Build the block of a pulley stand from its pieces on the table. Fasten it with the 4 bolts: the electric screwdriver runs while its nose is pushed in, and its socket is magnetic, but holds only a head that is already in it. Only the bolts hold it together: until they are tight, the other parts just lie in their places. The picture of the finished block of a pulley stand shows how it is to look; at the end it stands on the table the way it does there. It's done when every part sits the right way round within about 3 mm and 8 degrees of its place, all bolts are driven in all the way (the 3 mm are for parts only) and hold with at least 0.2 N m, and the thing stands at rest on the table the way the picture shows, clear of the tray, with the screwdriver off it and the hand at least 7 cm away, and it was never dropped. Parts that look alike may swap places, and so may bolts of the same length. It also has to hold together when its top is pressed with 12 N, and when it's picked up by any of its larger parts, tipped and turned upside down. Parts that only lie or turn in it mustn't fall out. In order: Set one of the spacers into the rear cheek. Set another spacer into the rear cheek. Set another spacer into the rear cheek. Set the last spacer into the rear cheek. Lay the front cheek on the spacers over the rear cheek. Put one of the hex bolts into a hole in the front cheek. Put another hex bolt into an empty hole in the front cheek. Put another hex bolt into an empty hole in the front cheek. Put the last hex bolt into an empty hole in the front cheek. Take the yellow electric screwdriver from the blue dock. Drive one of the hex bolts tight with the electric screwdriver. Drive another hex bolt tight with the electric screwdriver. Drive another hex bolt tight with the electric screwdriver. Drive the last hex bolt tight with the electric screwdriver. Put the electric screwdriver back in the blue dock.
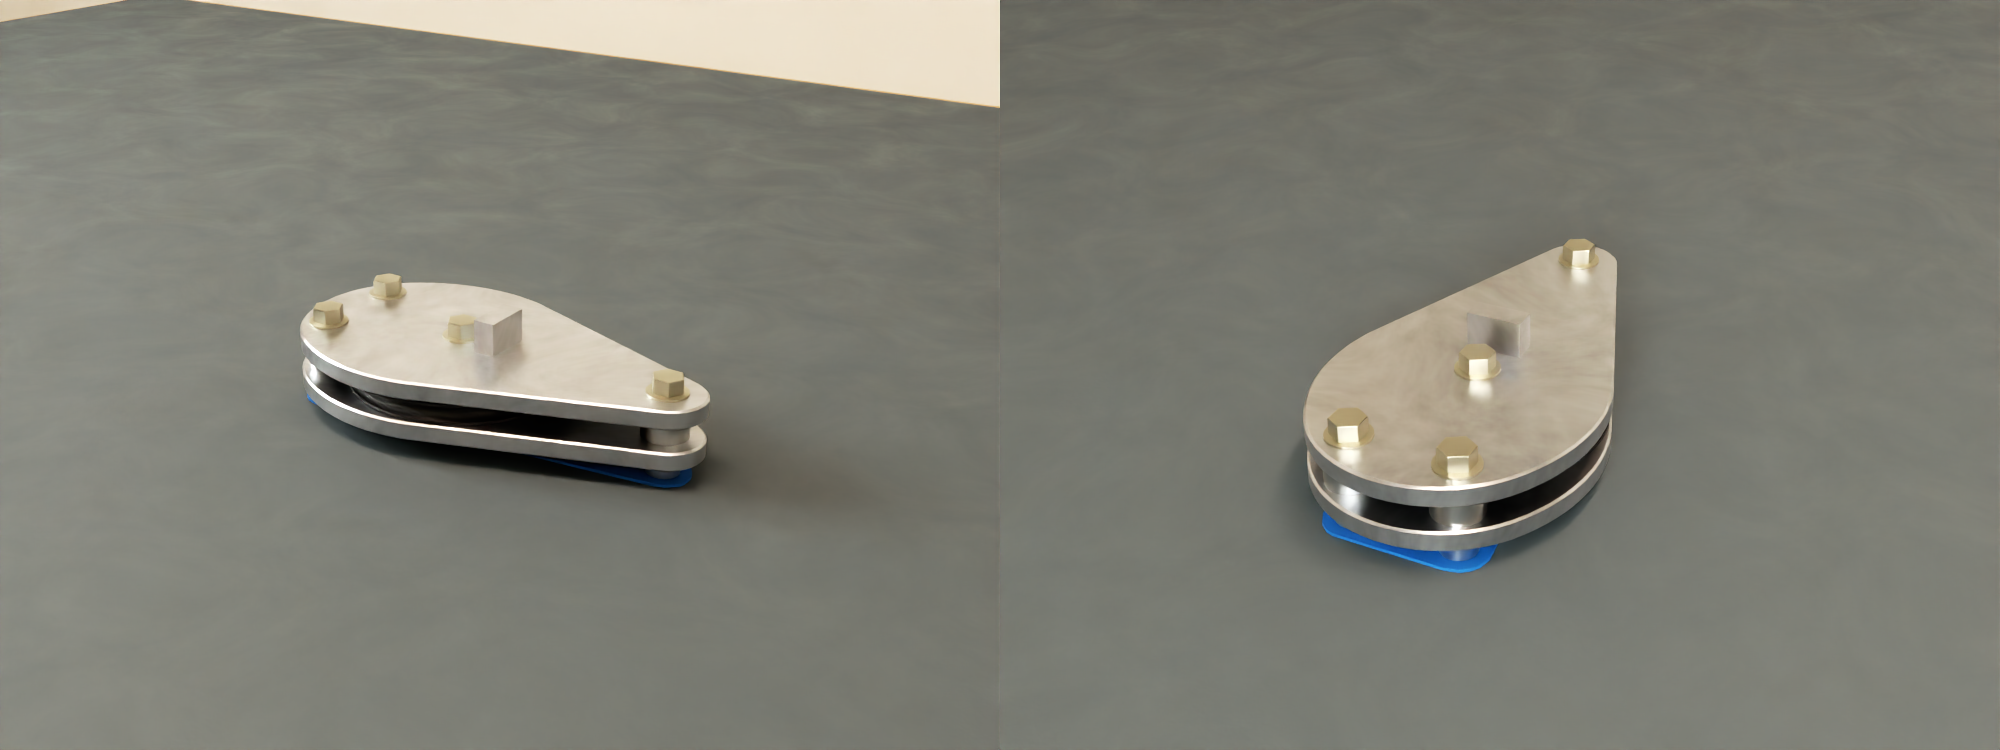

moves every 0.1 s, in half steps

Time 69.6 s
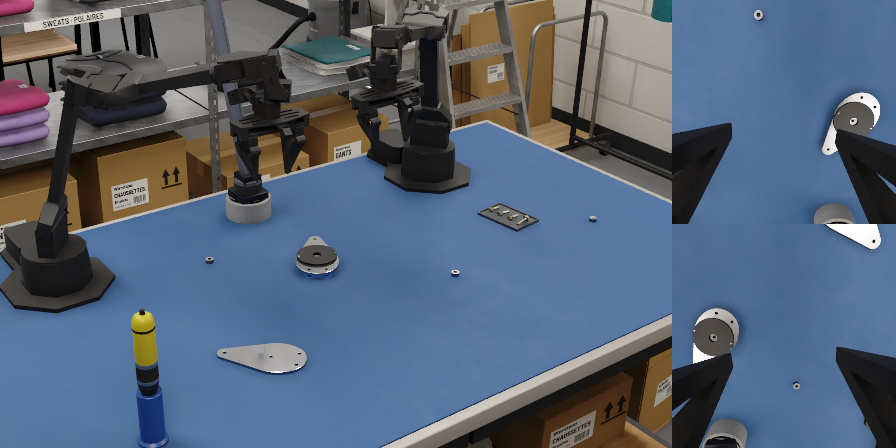C527 R471693678499600500418499442066 L528693718500600501418501443066

R498484500499500496500 L500484502496500501500
hold
hold
hold
hold
hold
R498484500
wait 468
R488480494501500494500 L507496496
R477478487500496492500 L514512491498500500500
R463480471500482492500 L531534481498500502500
R448480458502462489500 L547556473
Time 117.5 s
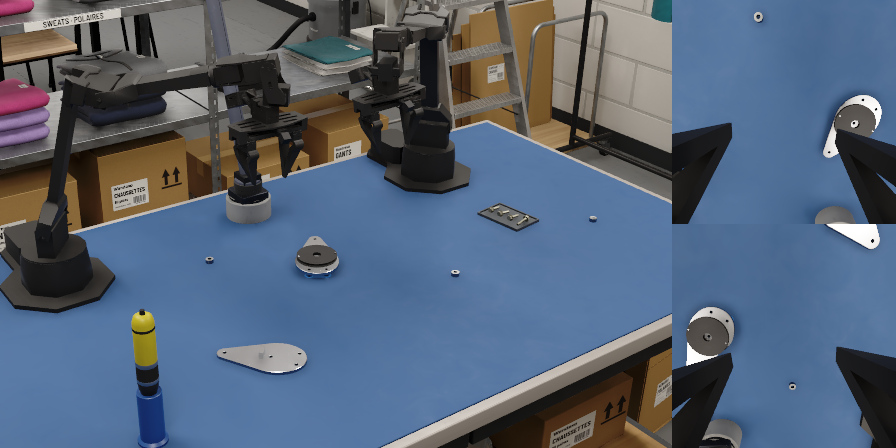C527 R470694677498600500419498441066 L529694717500600501418501443066

R441486448502444489500 L562576464501498504500
R438492444501432487500 L570588458501498504460
R438496444501426487500 L576594454501496504500
R439494448501424487500 L575598452499496504500
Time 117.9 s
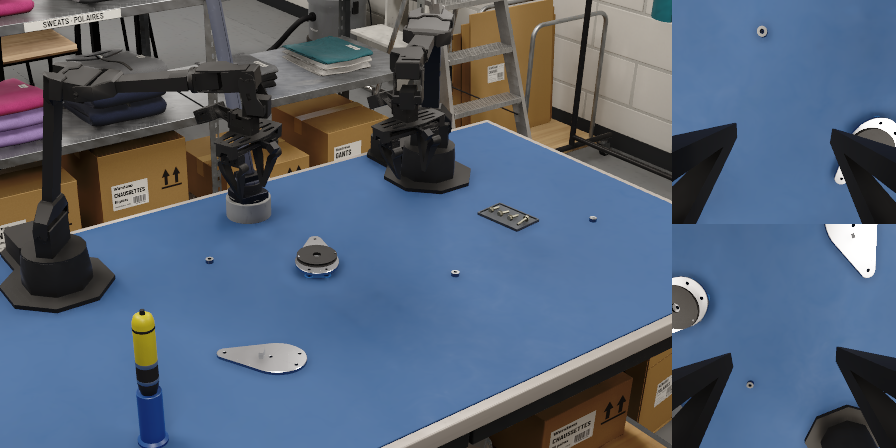C527 R461697668499600502447501415066 L539707711498600502418500443055

R440494450501422487500 L577600452499496504500
R440492452501422487500 L577600452497496507500
R442494451499422486500 L576600454
R444494451499424486500 L575600459497496505500
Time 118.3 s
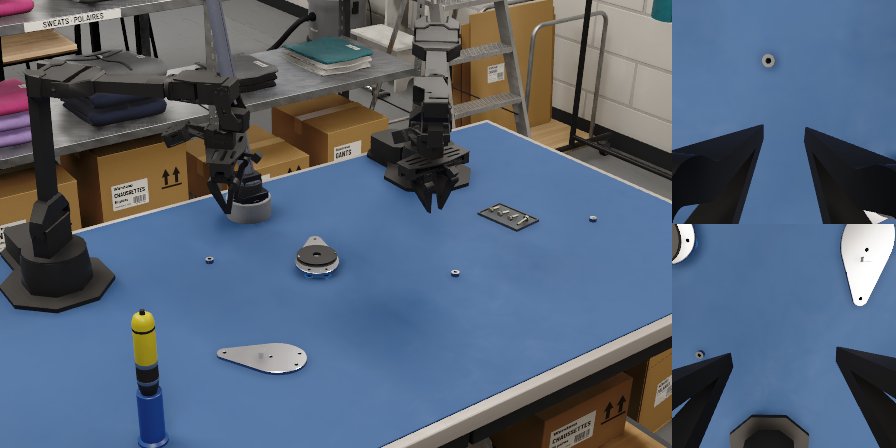C527 R453699661500600504490504401066 L551723704496600502419497441026

R444496451498424484500 L568602464499496504500
R444498449498424484500 L559602469499494504500
R441500448497422484500 L544592476
R441500446495424485500 L529578485498496502500
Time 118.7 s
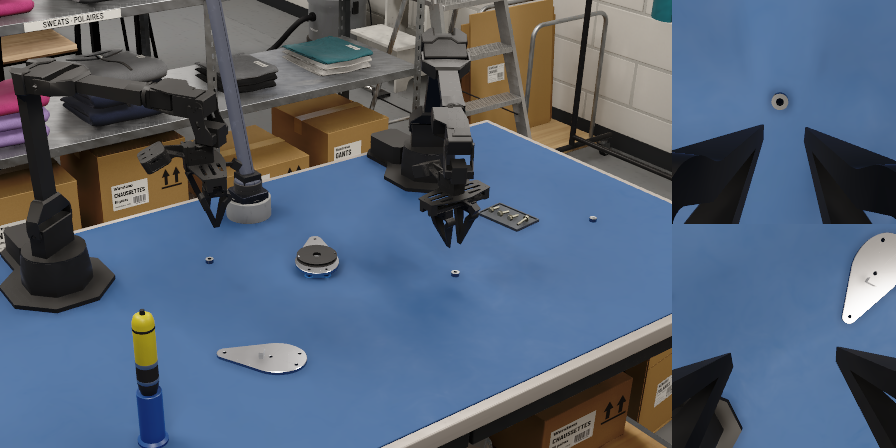C527 R445702653503600506534504406066 L560739699494600502421496439026

R436502443494426483500 L517560492
R433504439492430483500 L509544496
R441502446493448485500 L505526497
R454498457493470489500
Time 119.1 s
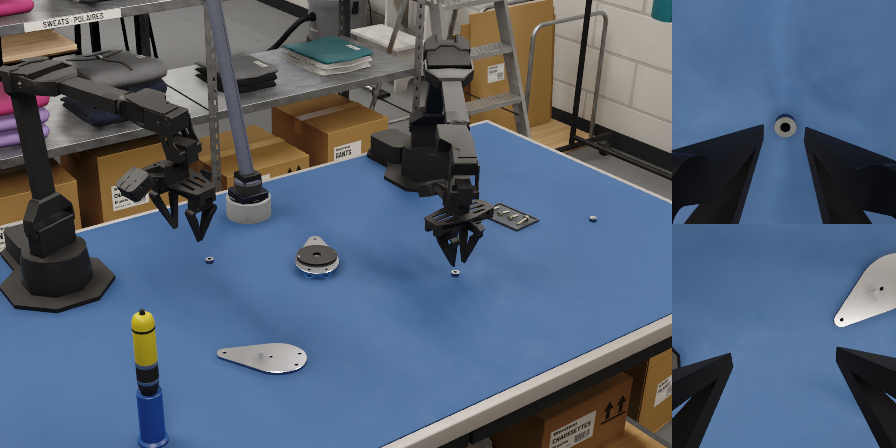C527 R436706643506600506569500427066 L562748698493600502421496439026

R469492472
R482488485
hold
hold
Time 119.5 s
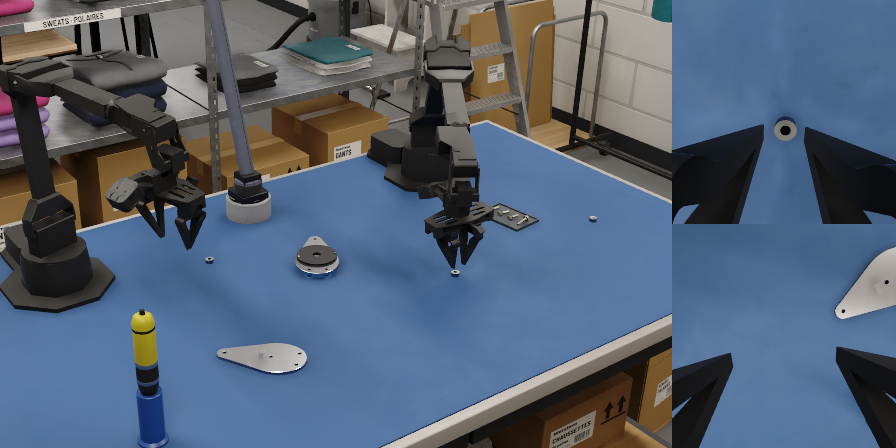C527 R432707640507600506572500431066 L562749698493600502421496439026

hold
hold
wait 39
L500498498
L497508497496498501500
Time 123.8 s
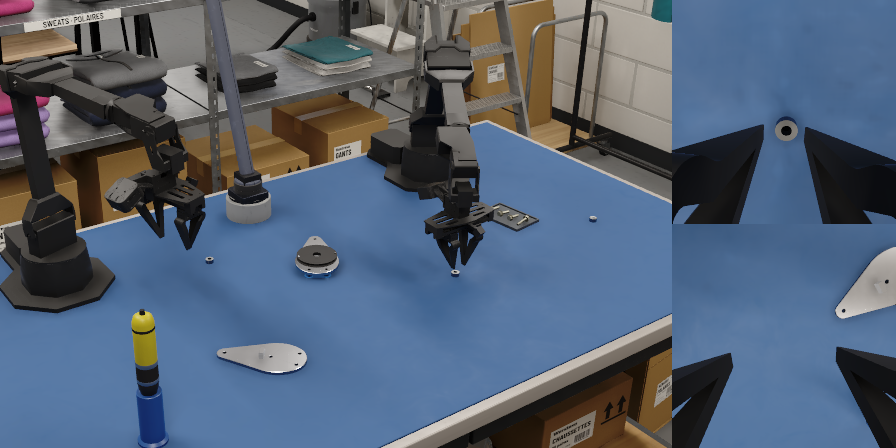C527 R432707640507600506572499431066 L562749698493600502421496439026

L495516497
L495518495
L497516495
L497514495498500498500
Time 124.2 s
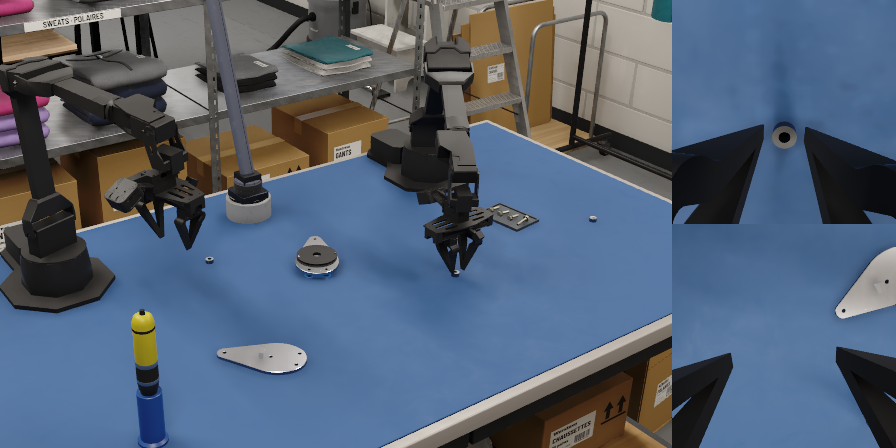C527 R432707640507600506572499431066 L562752698493600501422495438026

L497512497
hold
hold
hold
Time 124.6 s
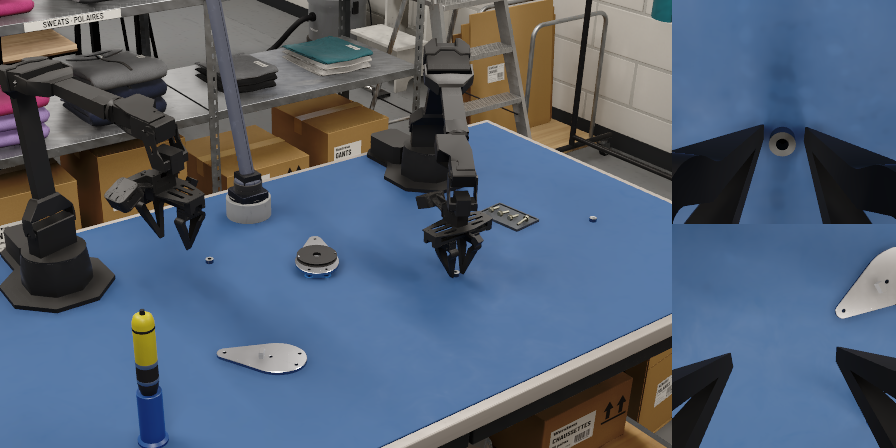C527 R432707640507600506572499431066 L562754698493600501421495438026

L500496498498500500474
hold
hold
hold
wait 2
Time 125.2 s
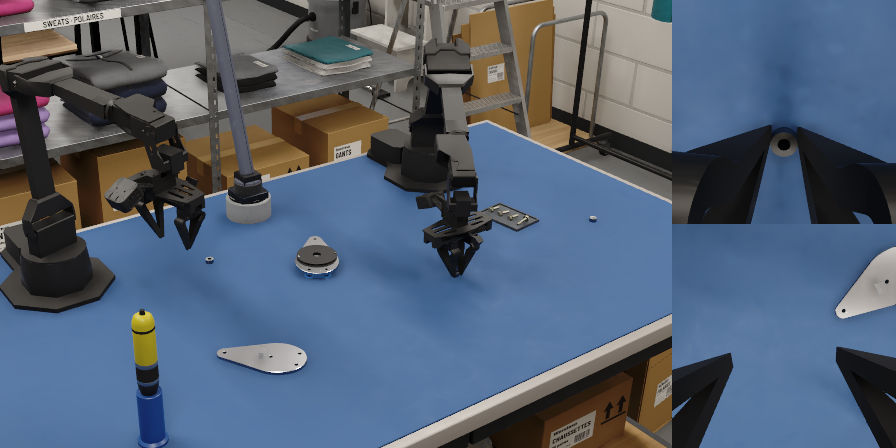C527 R432707640507600506572499431066 L562754698493600501421495438016

hold
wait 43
L499494496
L498472492494500499500
L497440484488500501500
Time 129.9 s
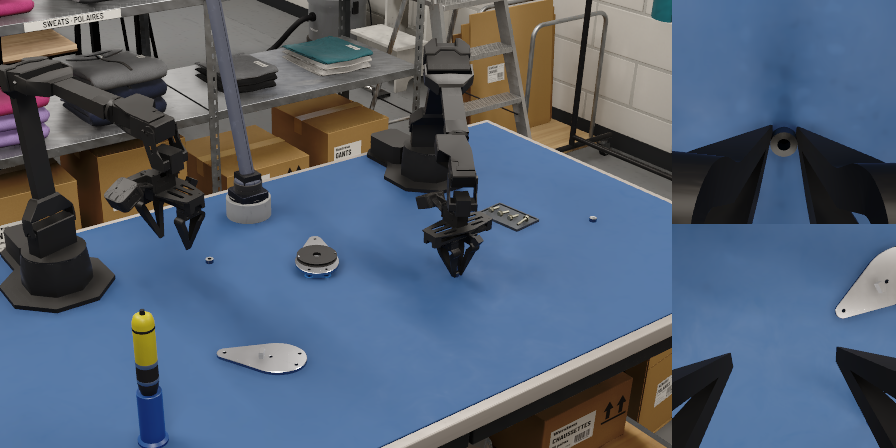C527 R432707640507600506572499431066 L562754698493600501421495438015

L488412484485502499500
L479388486485504499500
L454376486485506499500
L428384487490508500500
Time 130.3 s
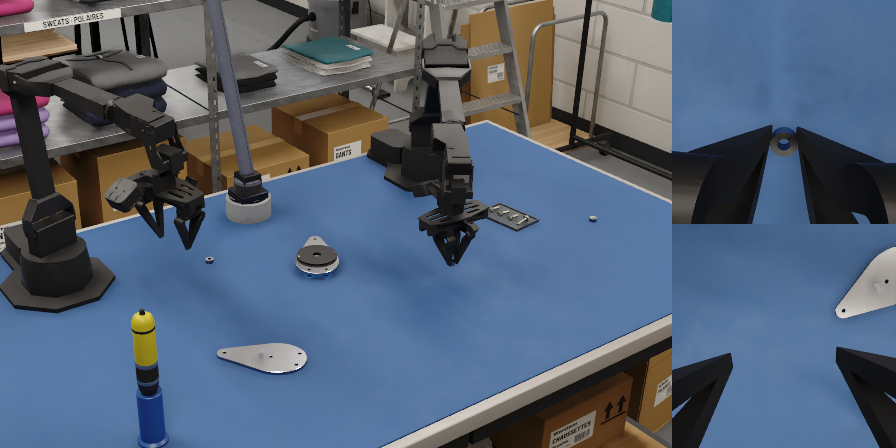C527 R432707640507600506572499431066 L560748698493600500421495439015

L399406490492510500500
L381428490494512501500
L369446490494514501500
L364462489496516501500
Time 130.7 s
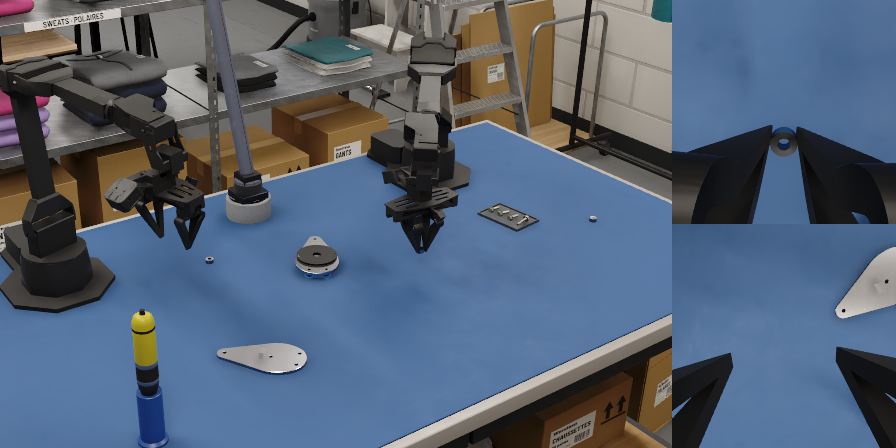C527 R432707640507600506572499431066 L541740697493600501417495444015

L363476492498514500500
L363488494500514500500
L363490494498514500500
L363490494498514500500
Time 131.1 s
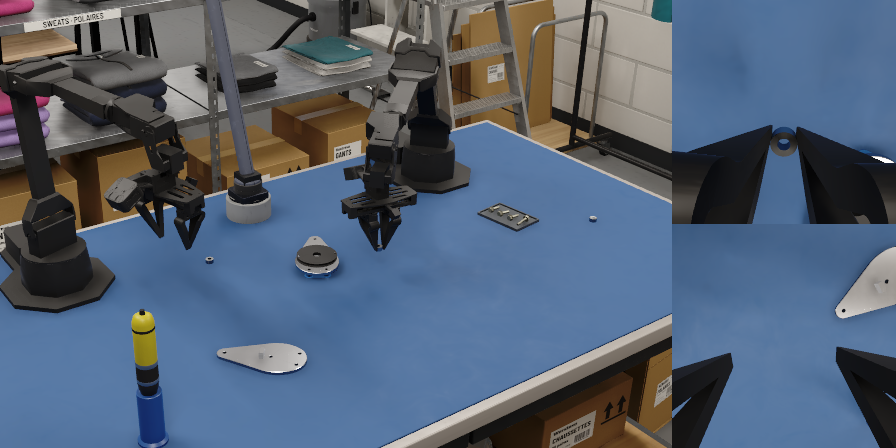C527 R432707640507600506572499431066 L523739697494600502414496450015

L366494495498514500500
L374502497498512500500
L397512496498510500500
L423524495496506501500
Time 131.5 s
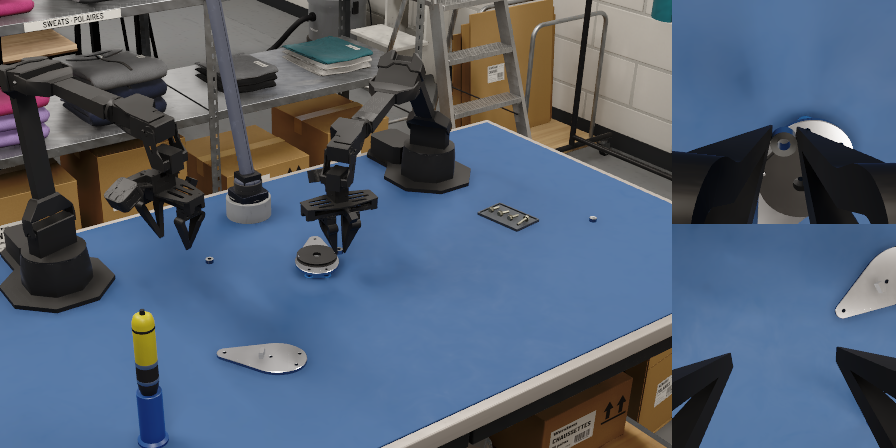C527 R432707640507600506572499431066 L504741697494600503410496456015

L452528494
L472530496498502500500
L487518495
hold
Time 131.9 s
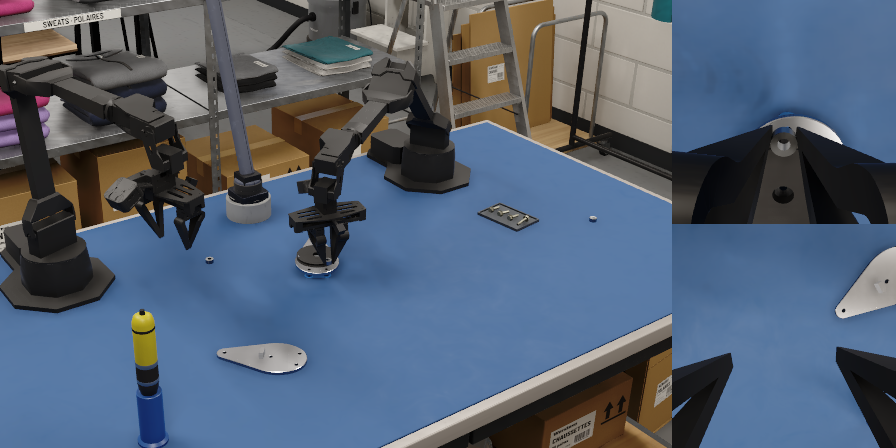C527 R432707640507600506572499431066 L498747697494600504410497457015

L495496495496500501500
L495492495
hold
hold
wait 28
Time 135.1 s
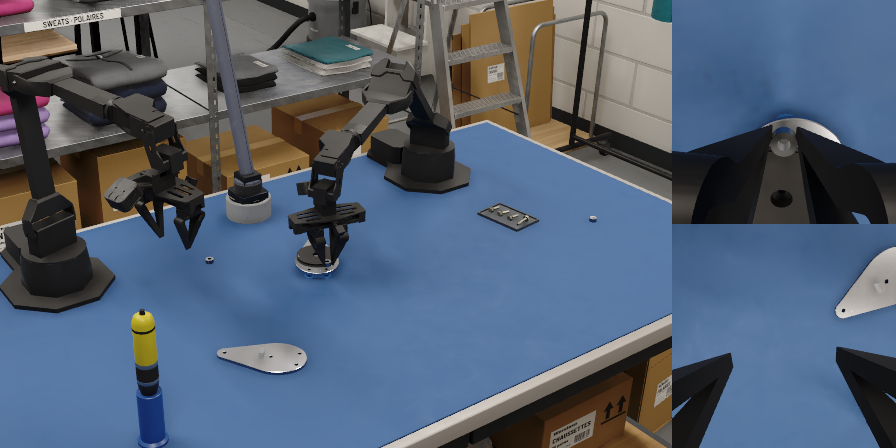C527 R432707640507600506572499431066 L498748697495600504410497457015

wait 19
L497488495
L494488493
L494488491
L494488491
L494492493496500501500
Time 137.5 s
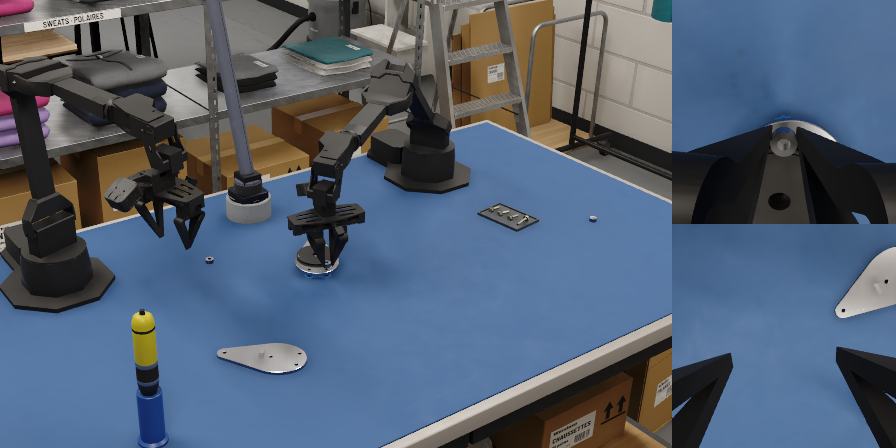C527 R432707640507600506572499431066 L498748696495600504410497457015

L497500497
L497504497
L496506499
L496502499
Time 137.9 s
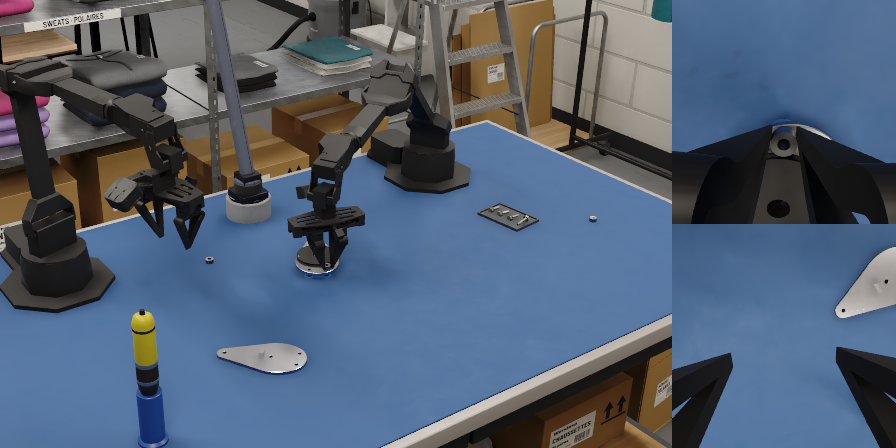C527 R432707640507600506572499431066 L498750696494600503410496457015

L496500499
hold
hold
hold
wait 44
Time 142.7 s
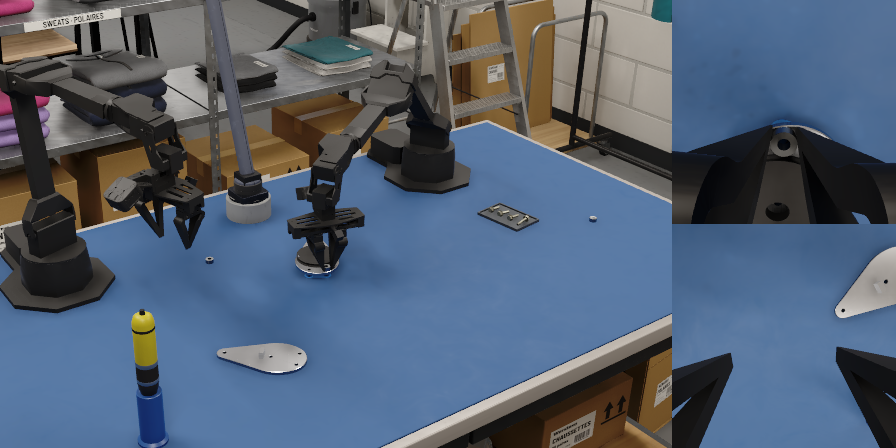C527 R432707640507600506572499431066 L498750696494600503410496457015

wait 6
L498488498
L495462497493500504500
L495438497489500505500
L495434497
L493440495
L494468493493500504500
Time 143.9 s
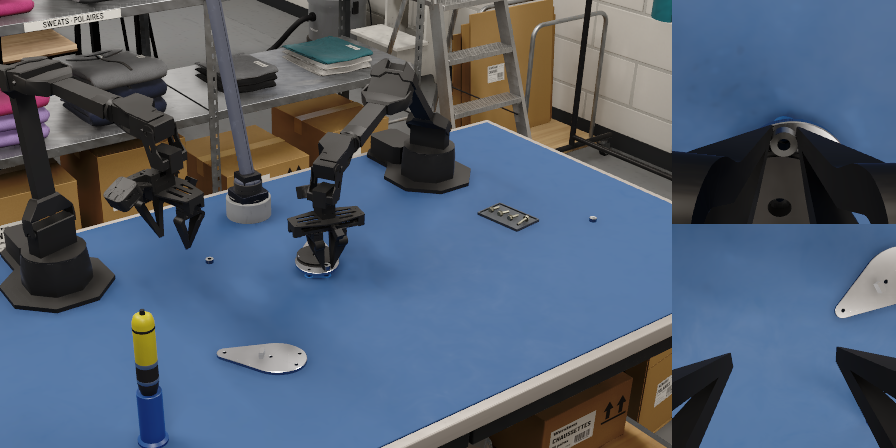C527 R432707640507600506572499431066 L498749697494600503410496457015

L496494493496500501500
L496500493
hold
hold
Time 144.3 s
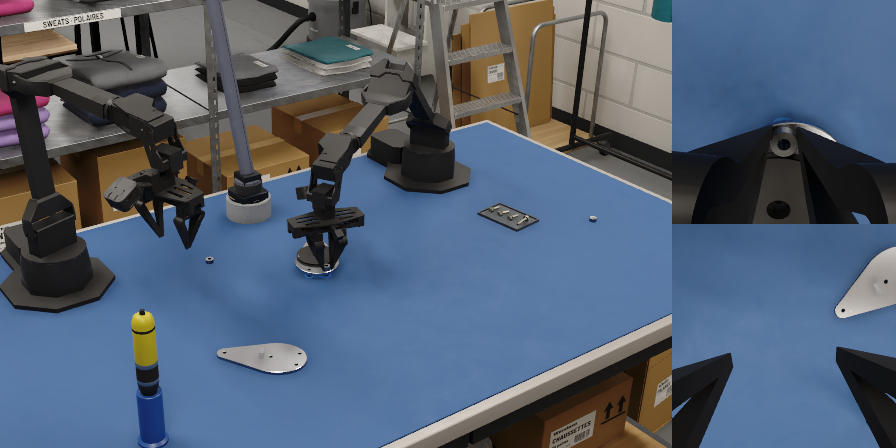C527 R432707640507600506572499431066 L498750697494600503410496457015

hold
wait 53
L497494497498500500514
L497494497498500500511
hold
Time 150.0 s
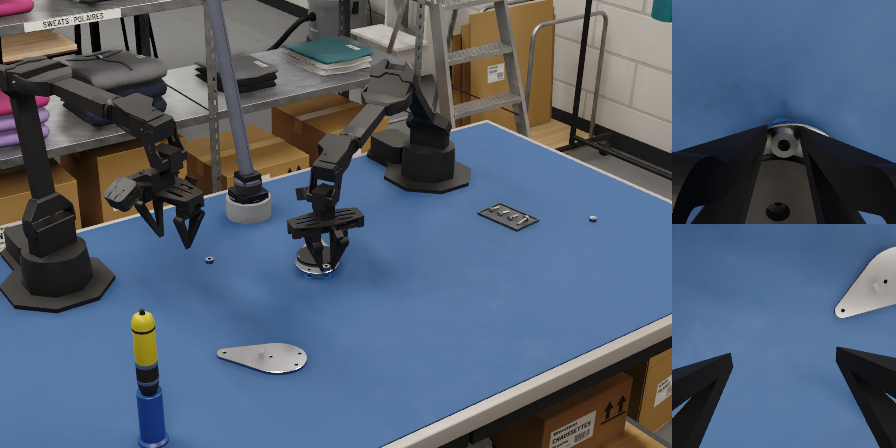C527 R432707640507600506572499431066 L498751697495600503410496457025

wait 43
L494468493493500504500
L493438487487500505500
L493416487
L497398488
L513382495
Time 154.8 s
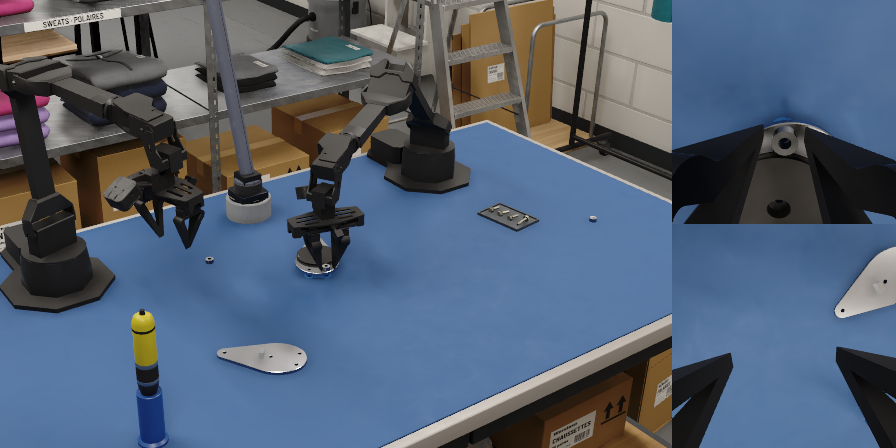C527 R432707640507600506572499431066 L498750697495600503410497457026

L534376507487502505500
L564386521
L593408539
L613428547
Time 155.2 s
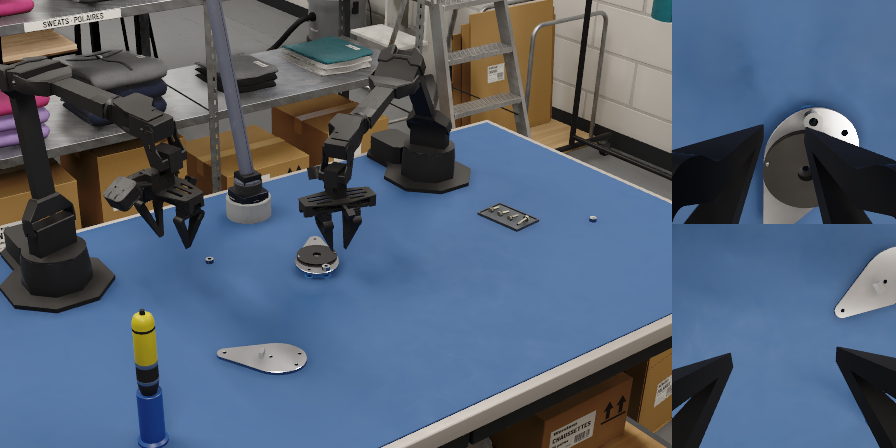C527 R432707640507600506572499431066 L505739700495600503409496459026

L626446550488498503500
L630456551
L634462548
L634464548488498503500
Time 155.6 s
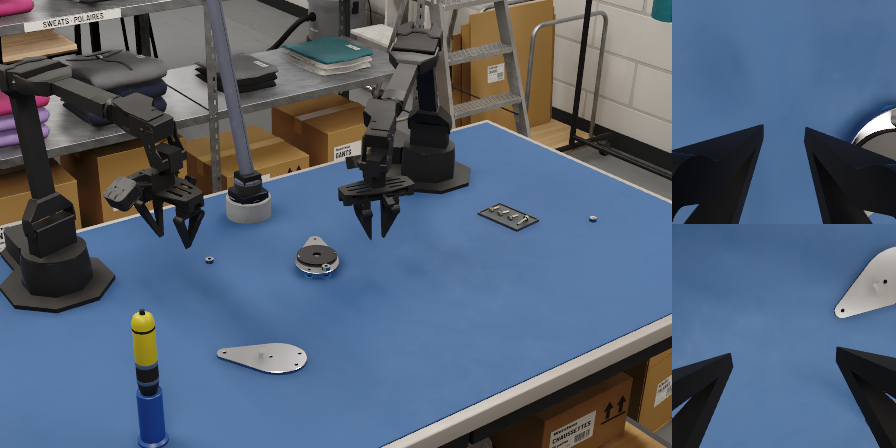C527 R432707640507600506572499431066 L525738709495600502409496459026

L636466548
L634466550488498501500
L632468550
L630470551
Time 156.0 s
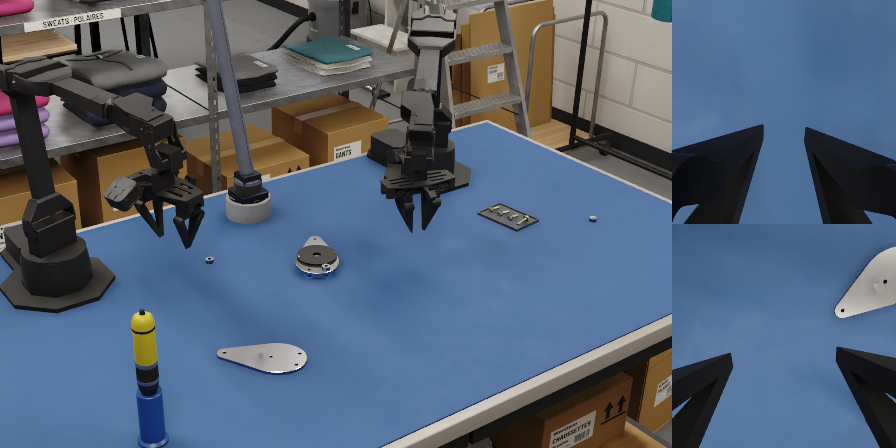C527 R432707640507600506572499431066 L545738717494600501409495459026

L630472551
L632474550
L632476550487498499500
L632474550
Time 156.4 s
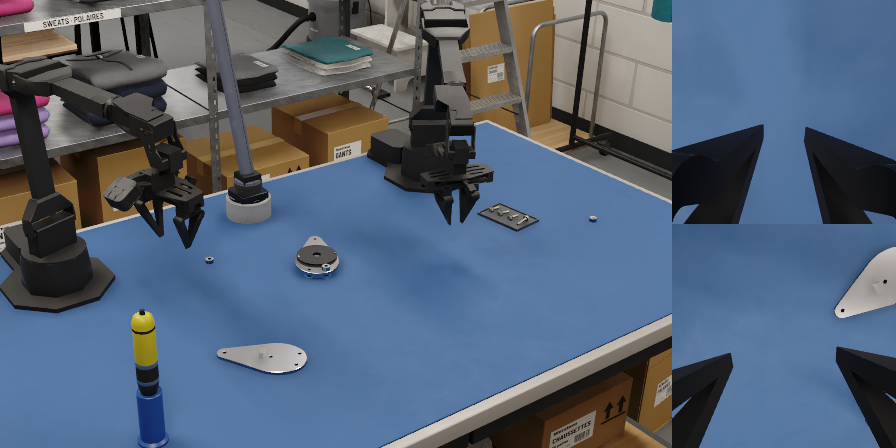C527 R432707640507600506572499431066 L563738724494600501409495459026

L632472549
L634474550489500498500
L635478552
L635482552
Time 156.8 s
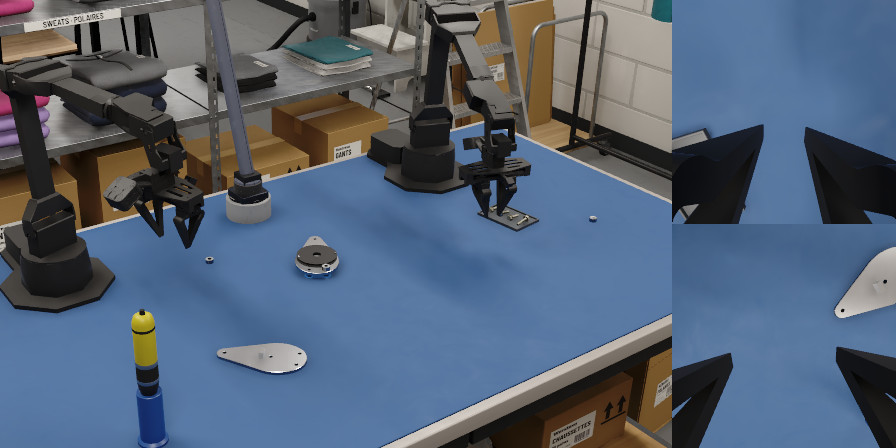C527 R432707640507600506572499431066 L586739734494600499408494460026

L634482550493498497500
L634486550
L635490552
L636492552495498497500
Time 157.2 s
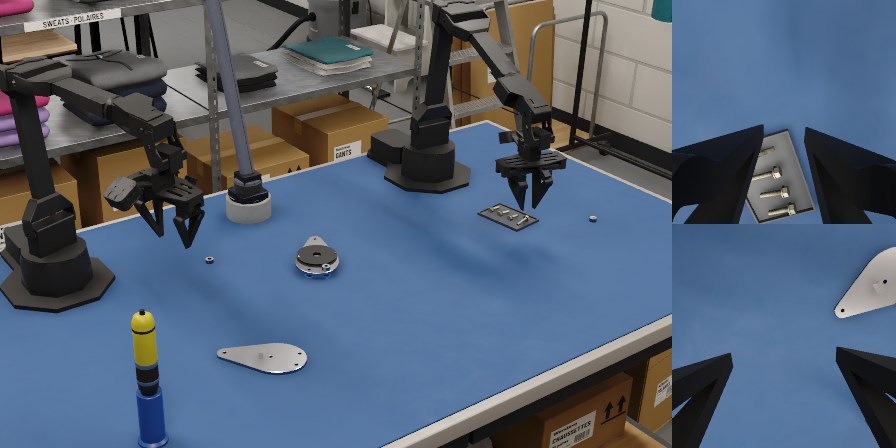C527 R432707640507600506572499431066 L606738742494600497408494461026

L635492554
L637492553497500497500
L639496553
L636506552495500497500
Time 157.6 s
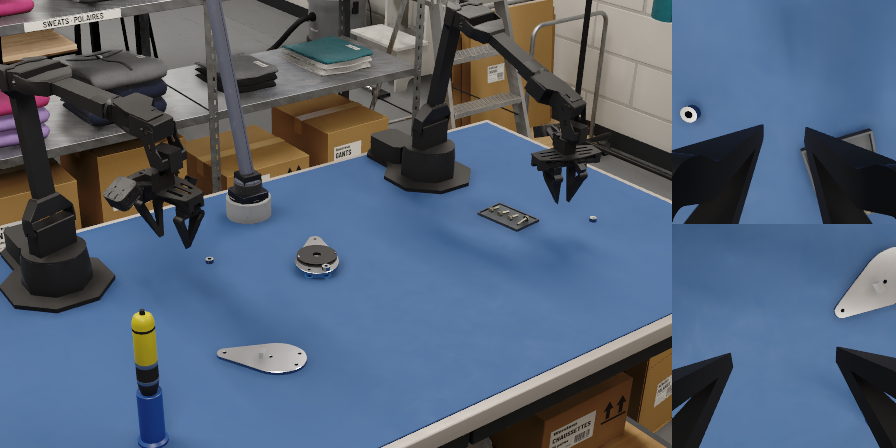C527 R432707640507600506572499431066 L626738750495600496408494461026

L630520549495498497500
L602536543
L569550532500498498500
L541550518500498498500
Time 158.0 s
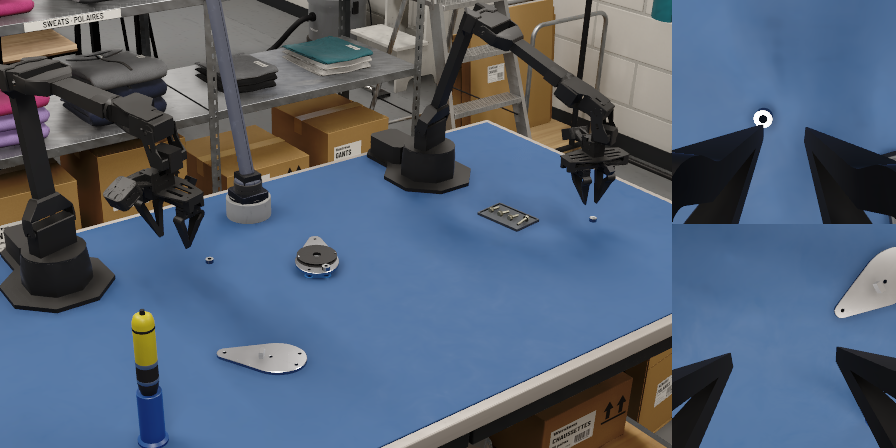C527 R432707640507600506572499431066 L642744758495600496408494461026

L524540507
L515524501
hold
hold
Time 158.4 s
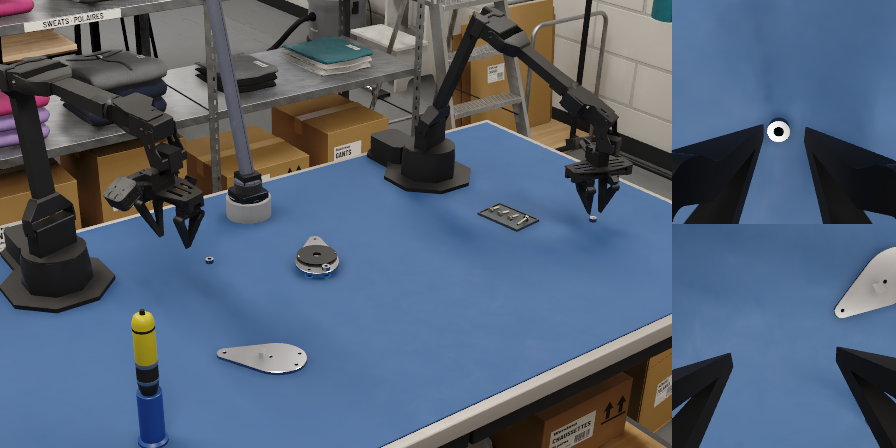C527 R432707640507600506572499431066 L644749759495600496408494460026

hold
hold
hold
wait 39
L504502501
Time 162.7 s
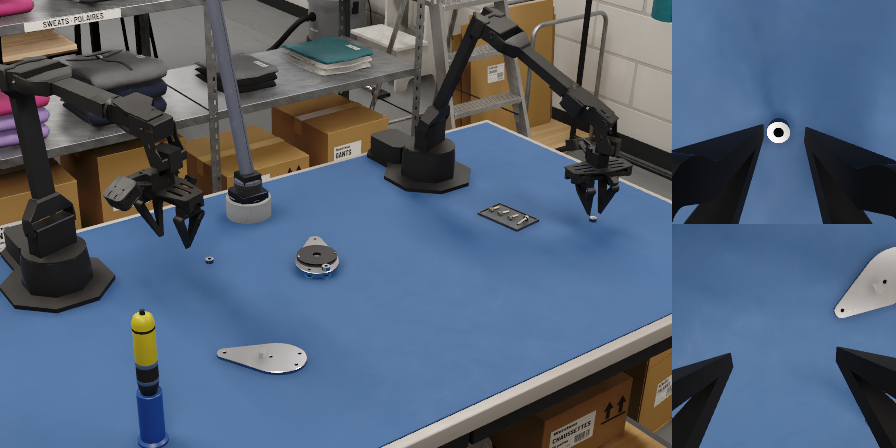C527 R432707640508600506572499431066 L644750759495600496408494460026

L506512501
L509518502500500498500
L509518502
L507514503
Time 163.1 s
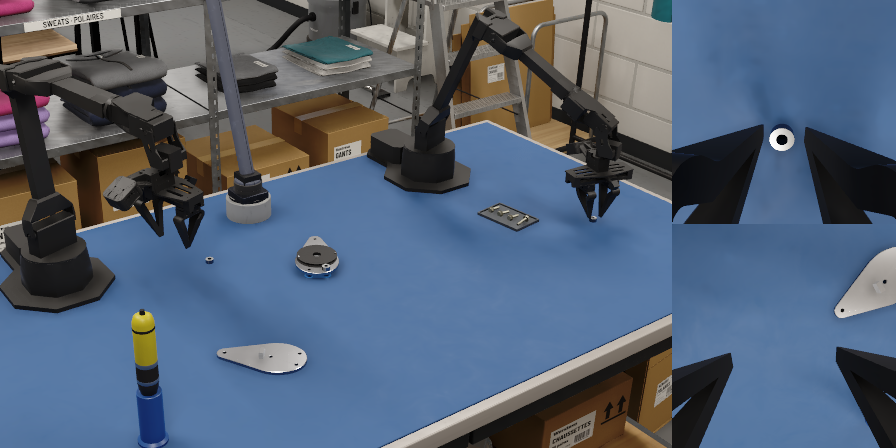C527 R432707640508600506572499431066 L645752759496600496408494460026

L505512503
L503510503
hold
hold
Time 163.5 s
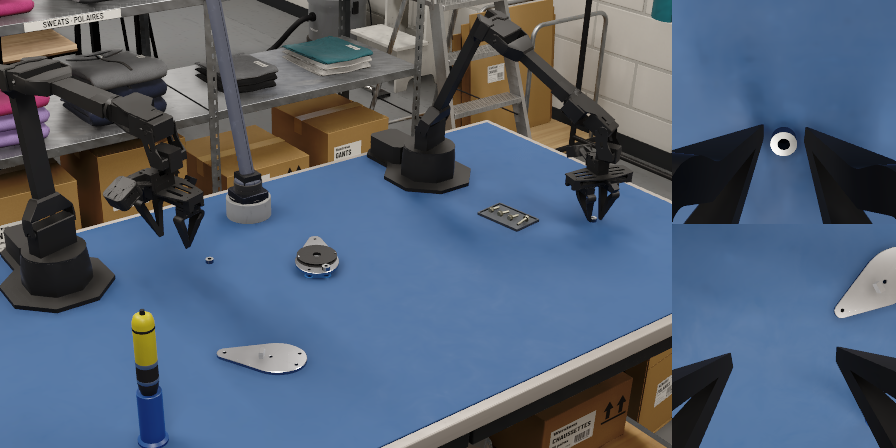C527 R432707640508600506572498431066 L645754759496600496408494460026

L502500502500500498474
hold
hold
hold
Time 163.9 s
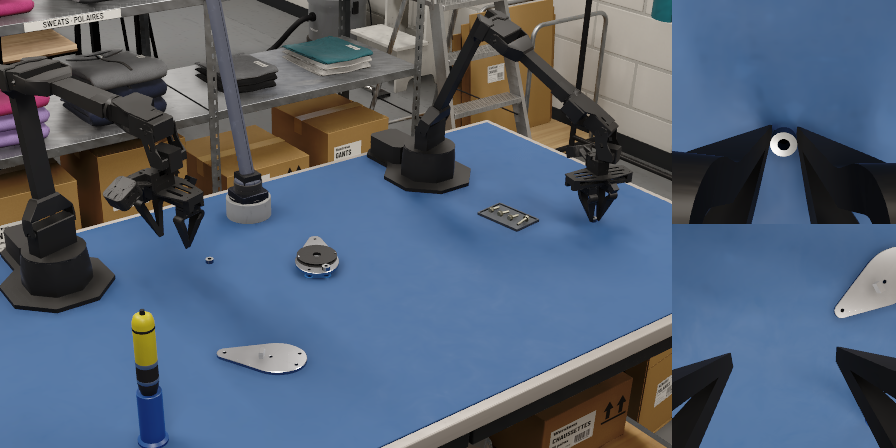C527 R432707640508600506572498431066 L645754759496600496408495460015

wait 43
L504492499
L507466494497500495500
L506436488494502491500
L489408486
L467386481
